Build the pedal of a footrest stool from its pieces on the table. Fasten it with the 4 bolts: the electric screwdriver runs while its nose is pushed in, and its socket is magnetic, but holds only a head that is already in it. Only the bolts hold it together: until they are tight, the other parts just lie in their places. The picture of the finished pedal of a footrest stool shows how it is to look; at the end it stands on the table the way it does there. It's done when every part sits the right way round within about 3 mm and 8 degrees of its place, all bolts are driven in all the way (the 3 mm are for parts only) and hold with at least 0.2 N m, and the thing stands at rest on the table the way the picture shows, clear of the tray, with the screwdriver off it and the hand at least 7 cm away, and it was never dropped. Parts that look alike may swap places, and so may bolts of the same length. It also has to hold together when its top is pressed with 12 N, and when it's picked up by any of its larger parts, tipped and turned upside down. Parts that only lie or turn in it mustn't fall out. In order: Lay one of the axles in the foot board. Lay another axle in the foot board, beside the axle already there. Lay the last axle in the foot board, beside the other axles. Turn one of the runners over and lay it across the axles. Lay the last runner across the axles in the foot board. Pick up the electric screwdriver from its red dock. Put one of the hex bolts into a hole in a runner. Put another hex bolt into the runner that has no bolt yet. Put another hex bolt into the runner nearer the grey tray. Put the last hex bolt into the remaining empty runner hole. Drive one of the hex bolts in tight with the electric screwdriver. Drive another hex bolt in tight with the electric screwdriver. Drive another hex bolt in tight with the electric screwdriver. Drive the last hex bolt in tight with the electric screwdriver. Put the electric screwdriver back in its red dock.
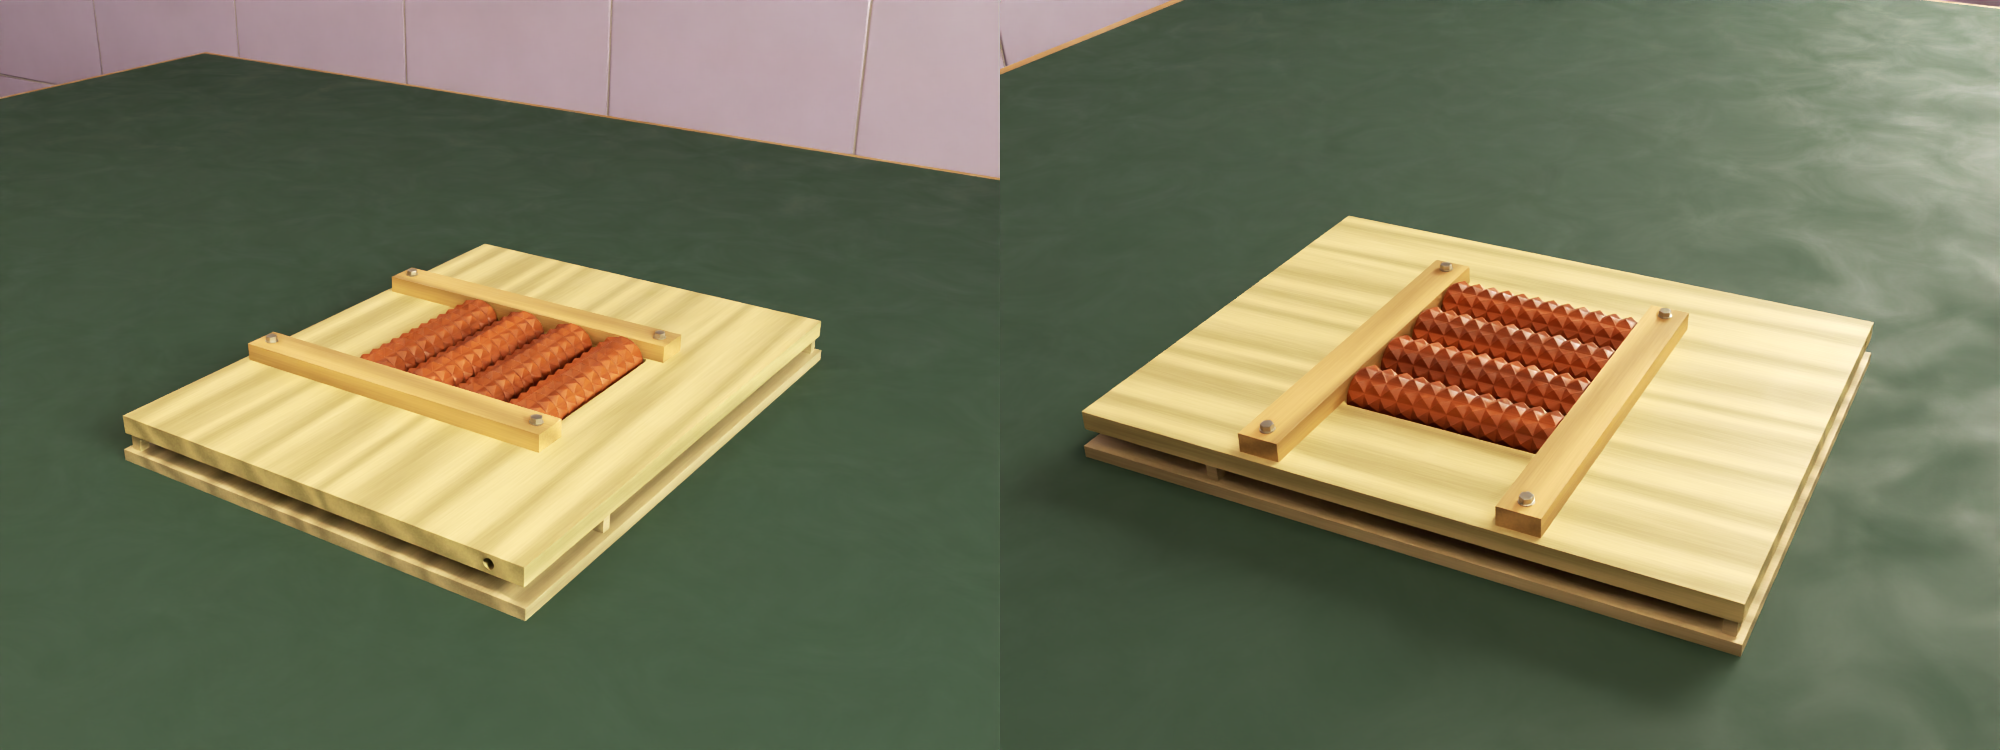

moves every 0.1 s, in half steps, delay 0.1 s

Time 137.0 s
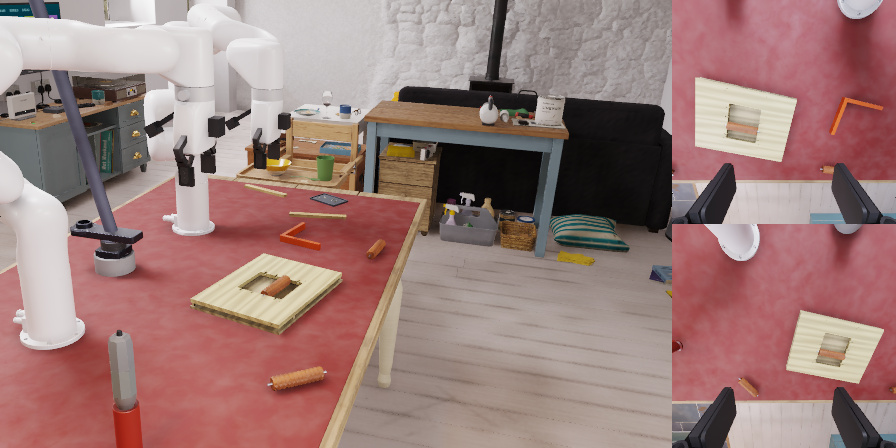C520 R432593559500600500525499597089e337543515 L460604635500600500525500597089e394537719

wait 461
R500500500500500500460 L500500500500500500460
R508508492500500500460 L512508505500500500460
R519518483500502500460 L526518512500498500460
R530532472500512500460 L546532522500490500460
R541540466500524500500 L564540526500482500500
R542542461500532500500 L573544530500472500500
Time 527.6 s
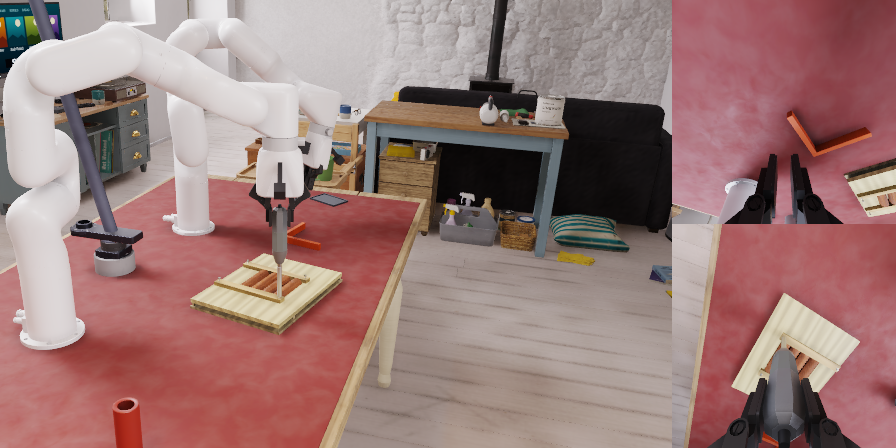C520 R472620578500600499400500492033e372537547 L482642716478597487553500415013e402535704

R498510500
hold
hold
R500512500
hold
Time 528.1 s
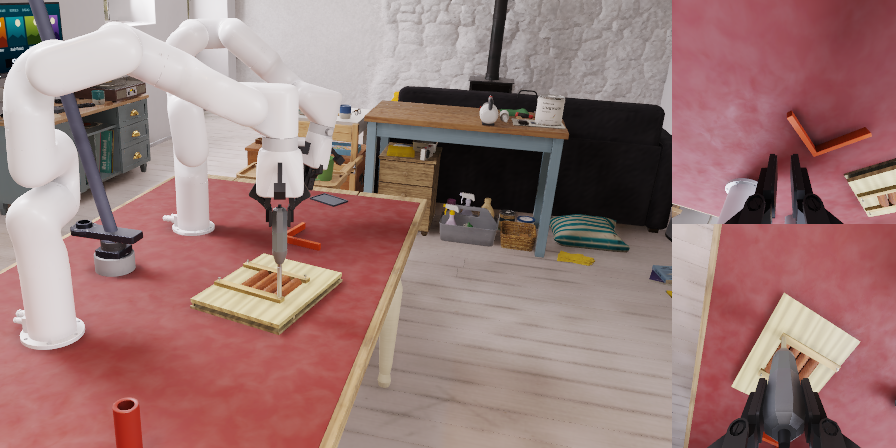C520 R472620578500600499400500492033e373537547 L482642716478597487553500415013e402535704

R498510499
hold
hold
hold
R500510500
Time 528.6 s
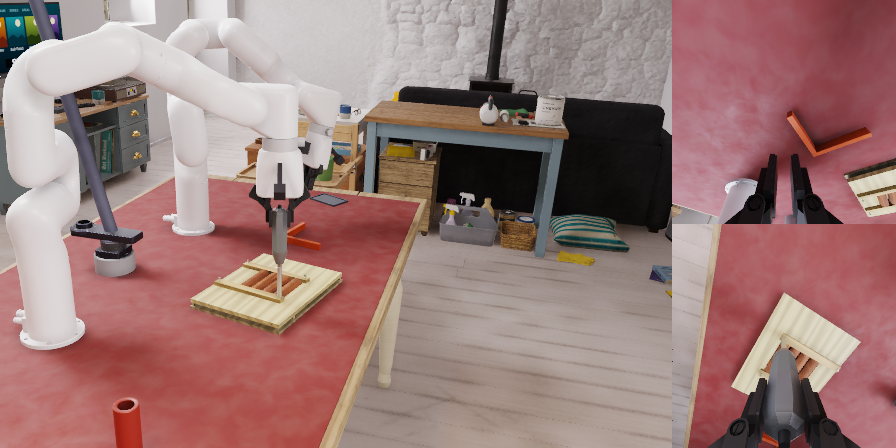C520 R472620578501600499400500492033e372537547 L482642716478597487553500415013e402535704

hold
R498510500
hold
R498510500
hold
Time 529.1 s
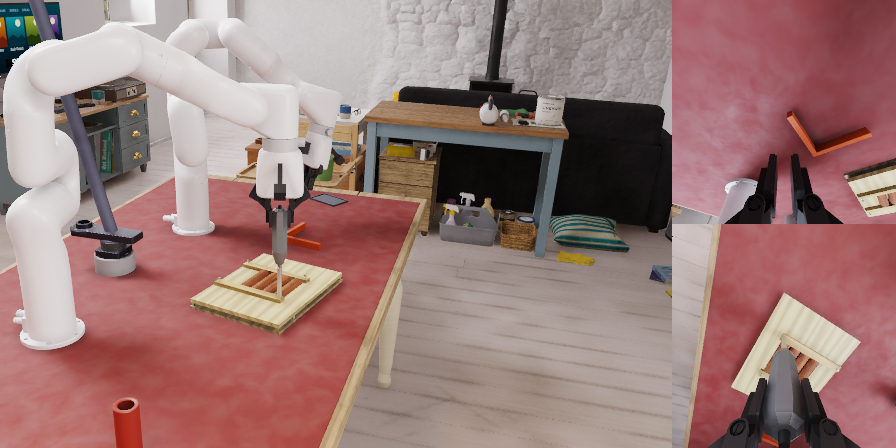C520 R472620578500600499400500492033e373537547 L482642716478597487553500415013e402535704

hold
hold
R498510500
hold
hold
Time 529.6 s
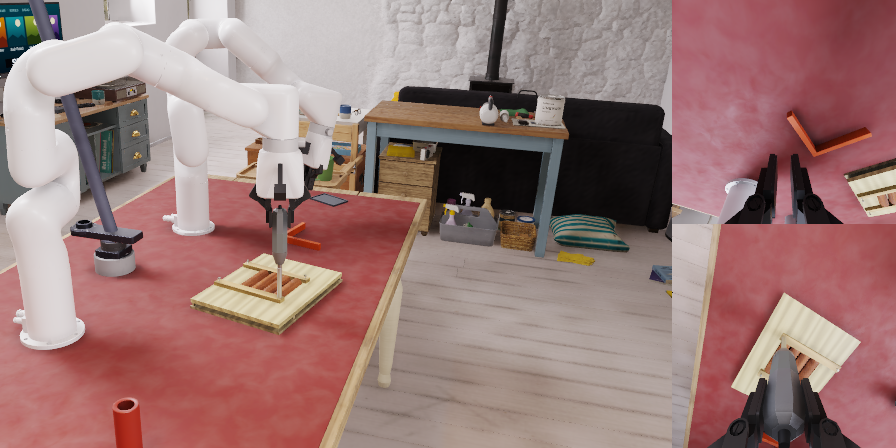C520 R472621578500600499400500492033e373537547 L482642716478597487553500415013e402535704

R498510500
hold
hold
R498510499
hold
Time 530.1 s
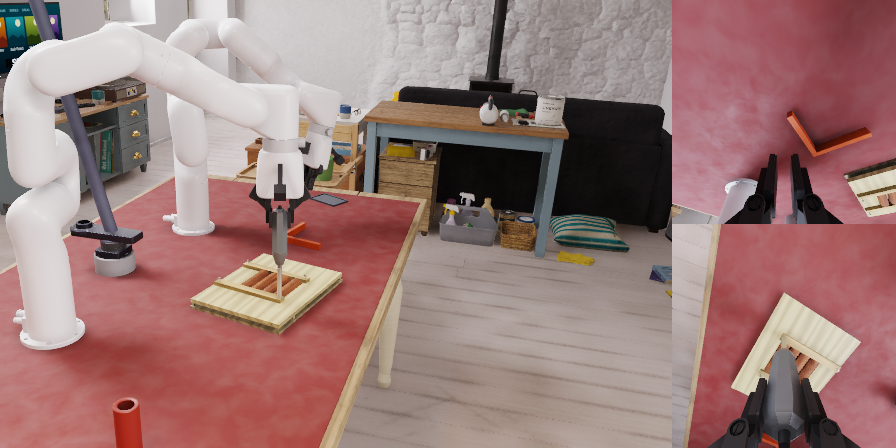C520 R472621578500600499400500492033e373537547 L482642716478597487553500415013e402535704

R498510500
hold
R498512500
hold
hold
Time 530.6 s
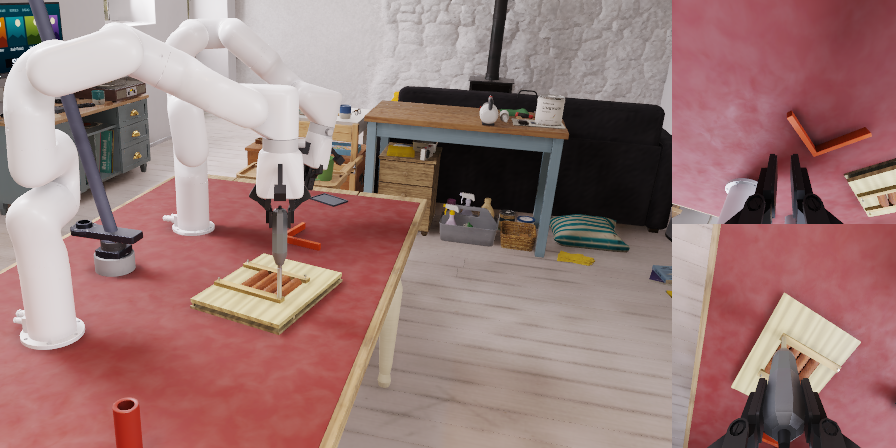C520 R472621578500600499400500492033e373537547 L482642716478597487553500415013e402535704

hold
hold
hold
hold
hold
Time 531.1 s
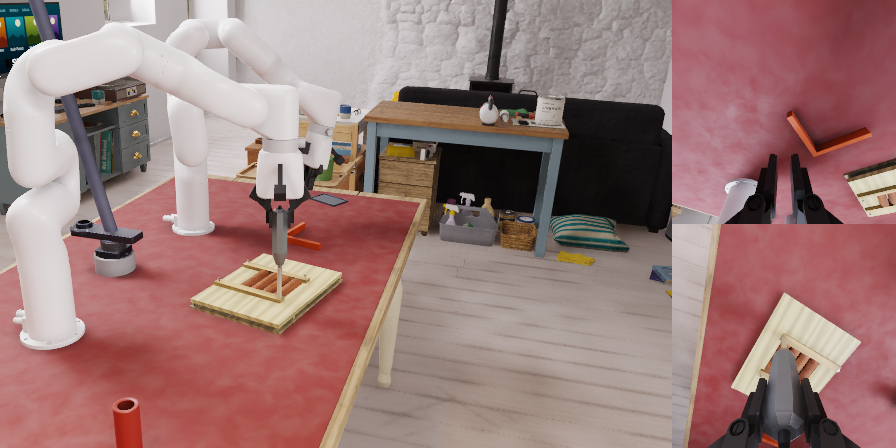C520 R472621578500600499400500492033e373537547 L482642716478597487553500415013e402535704

hold
hold
hold
hold
hold
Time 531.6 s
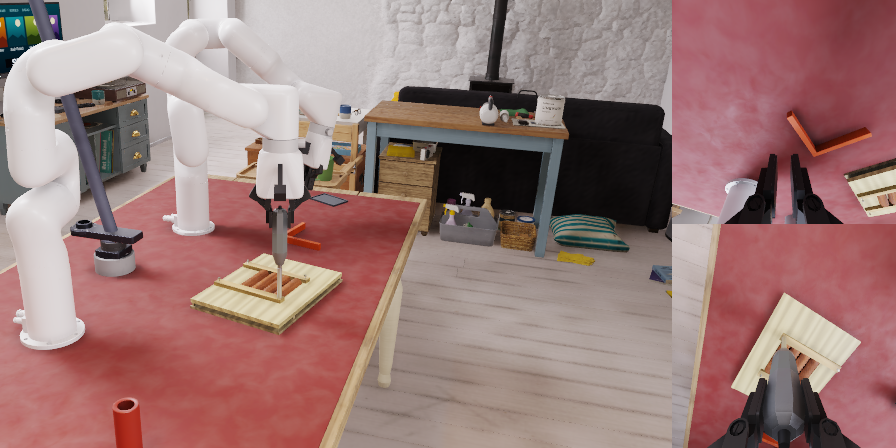C520 R472621578500600499400500492033e373537547 L482642716478597487553500415013e402535704

hold
hold
hold
hold
hold
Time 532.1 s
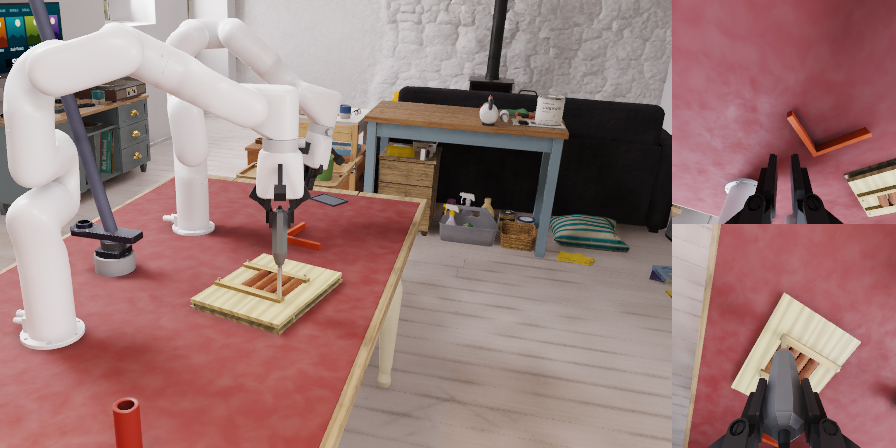C520 R472621578500600499400500492033e373537547 L482642716478597487553500415013e402535704

hold
hold
hold
hold
hold
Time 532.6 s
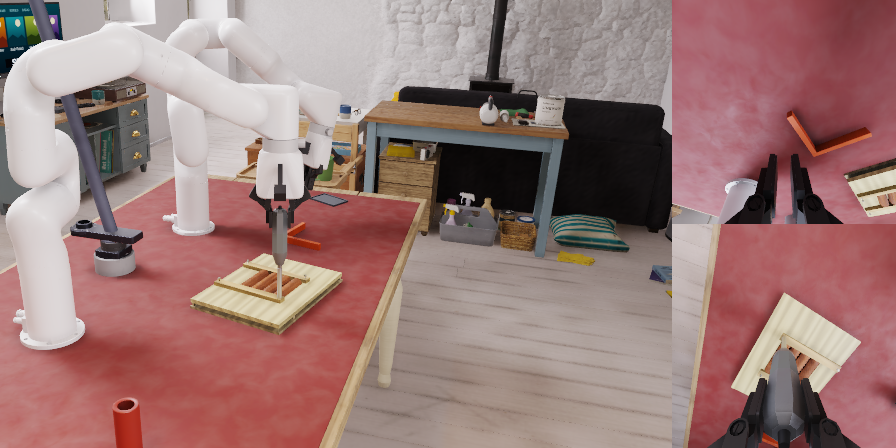C520 R472621578500600499400500492033e373537547 L482642716478597487553500415013e402535704

hold
hold
hold
hold
hold
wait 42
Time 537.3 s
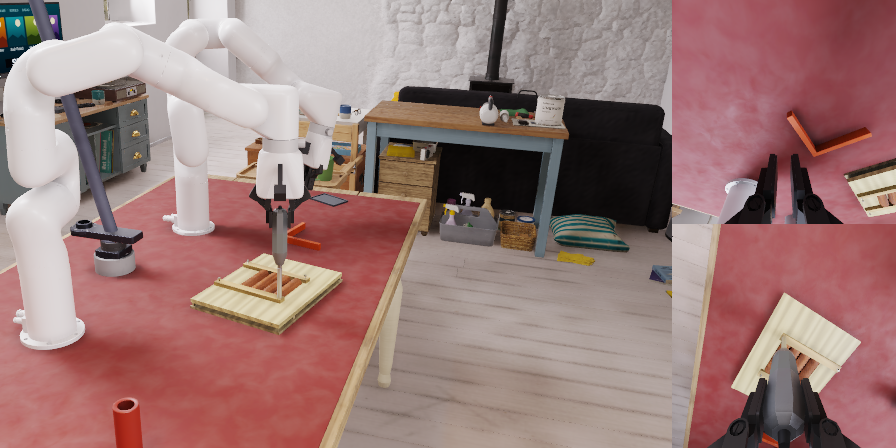C520 R472621578500600499400500492033e373537547 L482642716478597487553500415013e402535704

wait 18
R498508499
R498500499
R498490500
R498486500
R498484500
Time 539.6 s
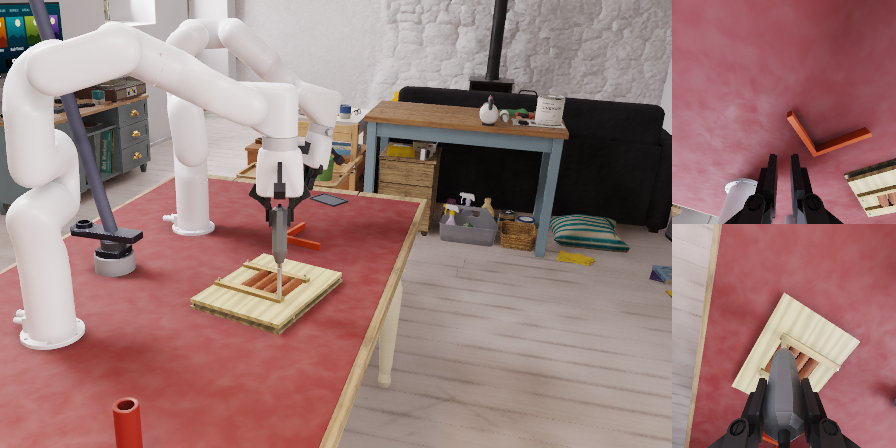C520 R472620578501600499400501493033e372537547 L482642716478597487553500415013e402535704

R500474500
R503466503
R509470510
R514474523500494500500
R517480539500482500500
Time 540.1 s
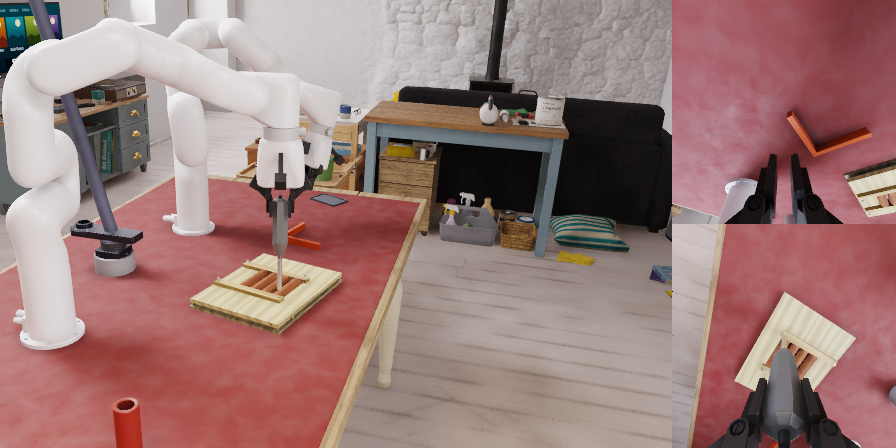C520 R473614581500600500400500491033e373537547 L482642716478597487553500415013e402535704

R522486548500470500500
R524490550500466500500
R524492550500464500500
R524492550502466500500
R523496552502464500500
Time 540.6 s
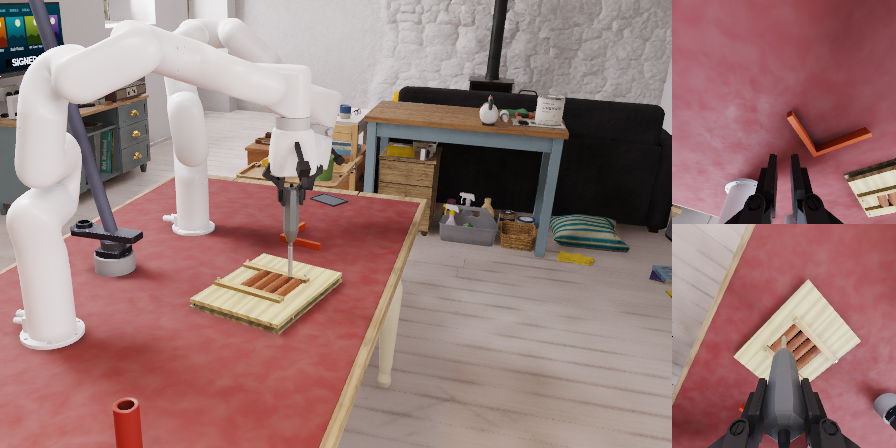C520 R479612593500600500407500463033e383540549 L482642716478597487553500415013e402535704

R524498548500464500500
R524502550500466500500
R521508546500474500500
R517512539502484500500
R511514522
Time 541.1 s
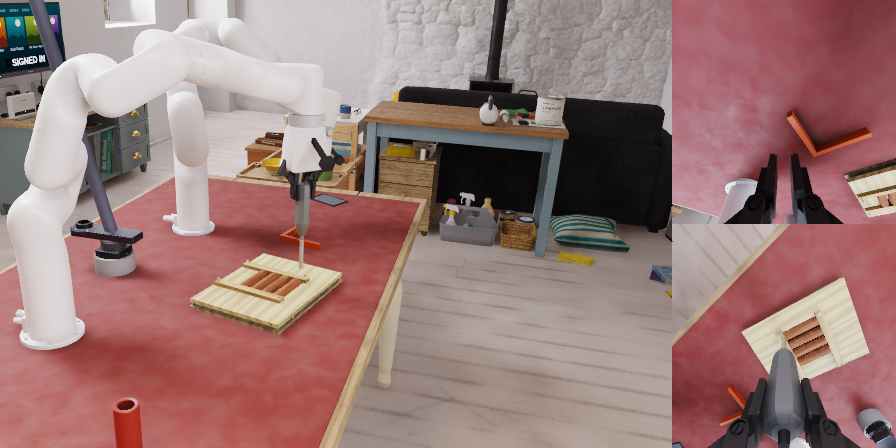C520 R485613605499600500420499440033e392545553 L482642716478597487553500415013e402535704

R506514509
hold
hold
R500496500
hold
Re495498512
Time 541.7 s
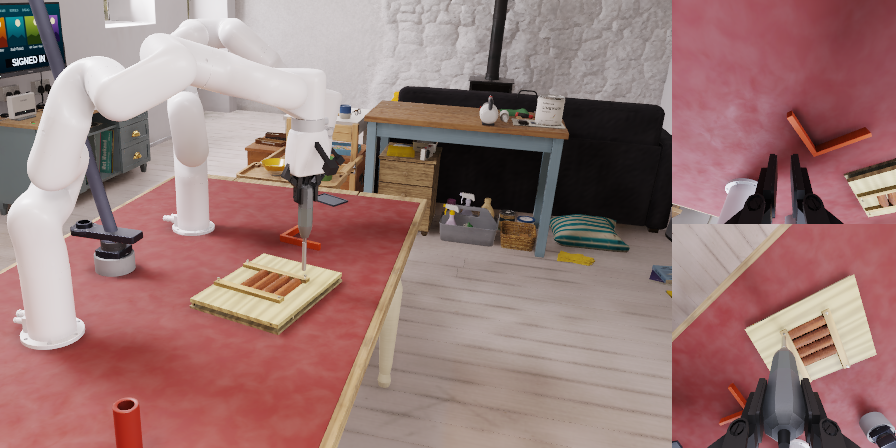C520 R485615606499600500420500440033e394546553 L482642716478597487553500415013e402535704

hold
hold
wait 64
R500498500
R501500498
R503504495
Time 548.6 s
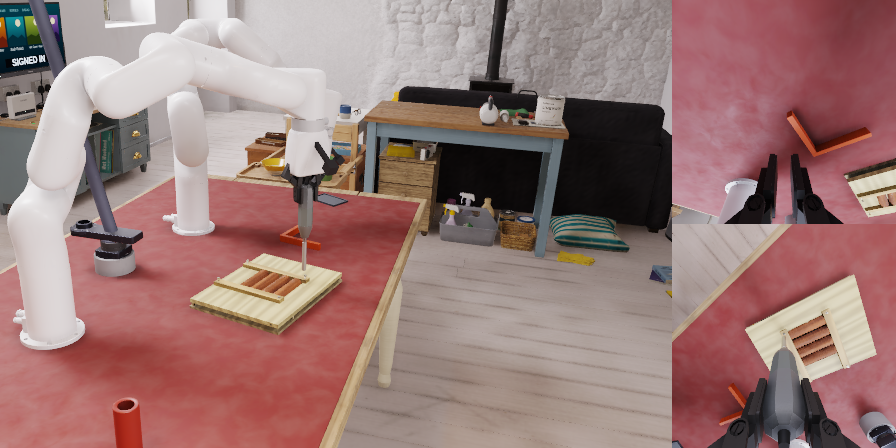C520 R485615606500600501420500440033e393546554 L482642716478597487553500415013e402535704

R504506493
R504508493
R503506495
R501506498
R500504500
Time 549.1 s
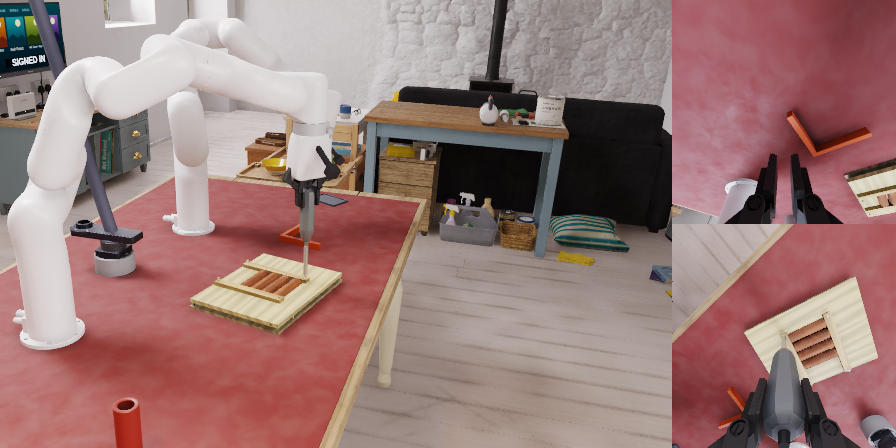C520 R486617605500600501420500440033e393546554 L482642716478597487553500415013e402535704

R500504500
R500502502
R500504500
R500504500
hold
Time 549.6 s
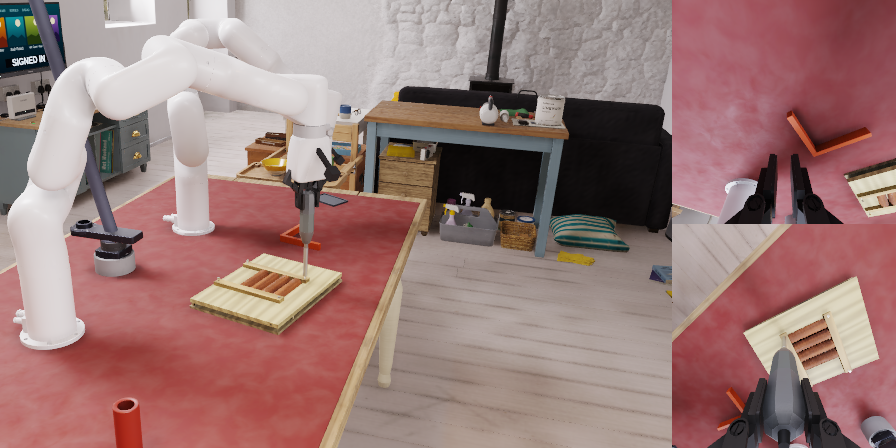C520 R486618605499600500420500440033e394546554 L482642716478597487553500415013e402535704

hold
hold
hold
hold
hold
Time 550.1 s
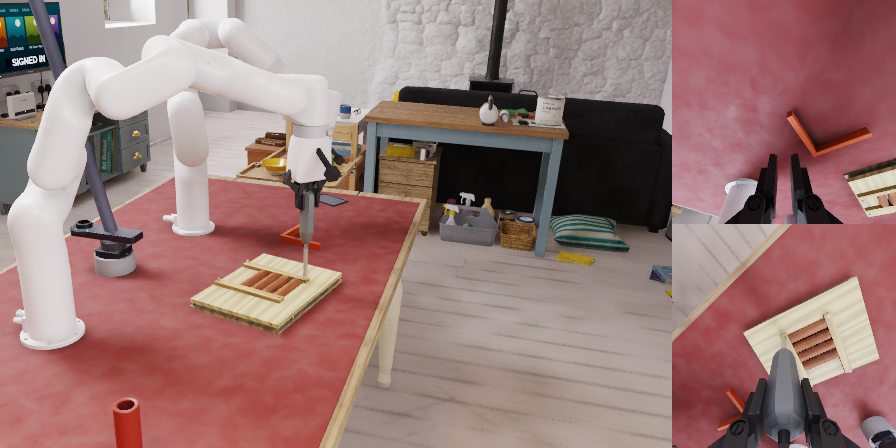C520 R486618605499600500420500440033e394546554 L482642716478597487553500415013e402535704

hold
hold
hold
hold
hold
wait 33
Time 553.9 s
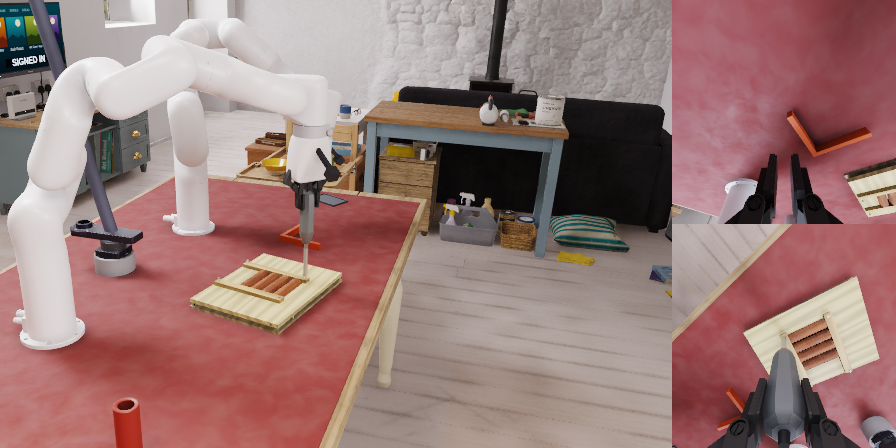C520 R486618605499600500420500440033e394546554 L482642716478597487553500415013e402535704

hold
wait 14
R500506500
R500508500
R500510500
hold
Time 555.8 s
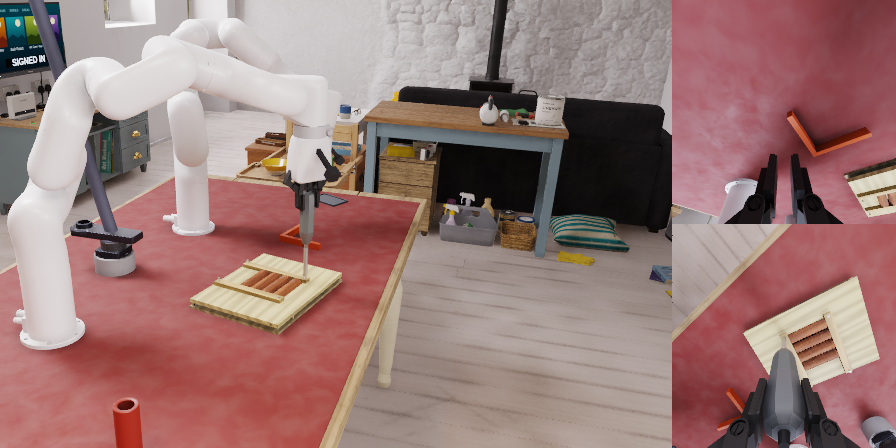C520 R486619605499600500420500440033e394546554 L482642716478597487553500415013e402535704

R500510500
hold
R500510500
R500510500
hold
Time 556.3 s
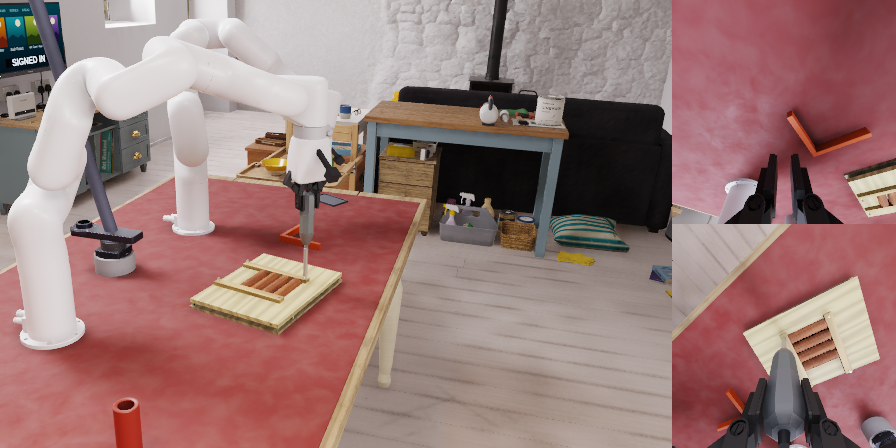C520 R486619605499600500420500440033e394546554 L482642716478597487553500415013e402535704

R500512500
hold
hold
hold
hold
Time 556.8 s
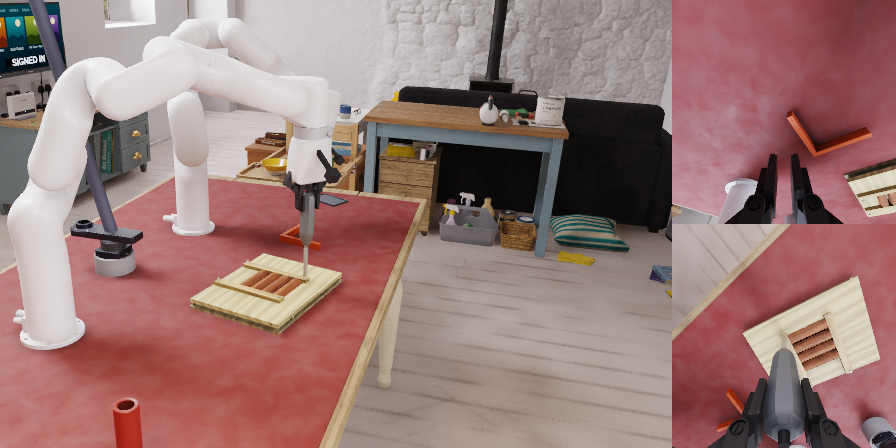C520 R486619605499600500420499440033e394546554 L482642716478597487553500415013e402535704

R500512498
hold
hold
hold
R498512500
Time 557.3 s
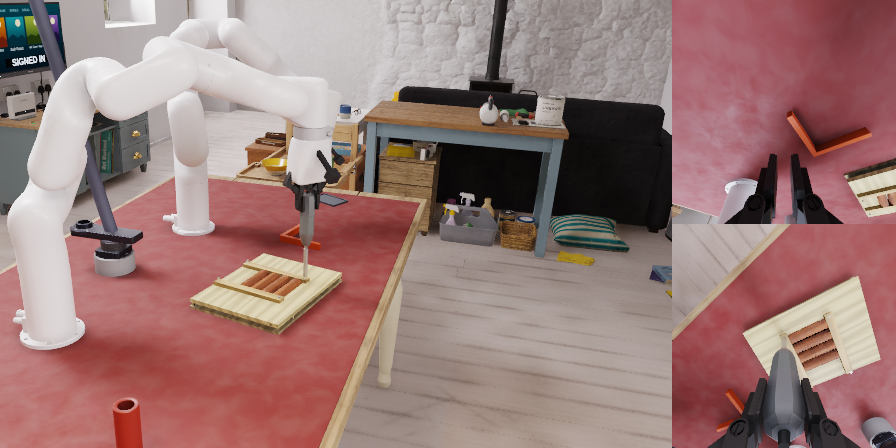C520 R486620605499600500420500440033e394546554 L482642716478597487553500415013e402535704

hold
hold
hold
hold
hold
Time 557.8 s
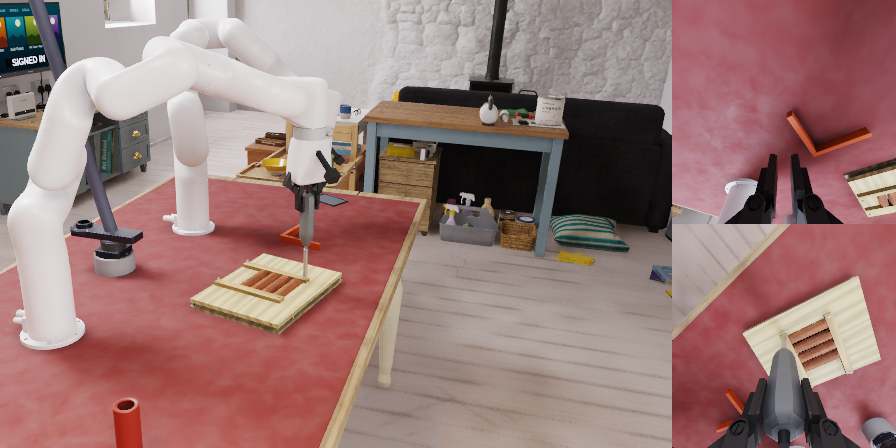C520 R486620605499600500420500440033e394546554 L482642716478597487553500415013e402535704

hold
R500512500
hold
hold
hold
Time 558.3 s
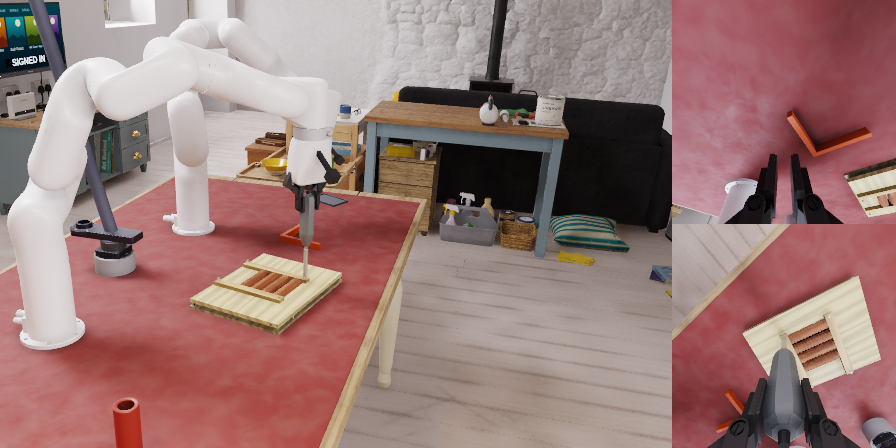C520 R486620605499600500420499440033e394546554 L482642716478597487553500415013e402535704

hold
R500512498
hold
hold
hold
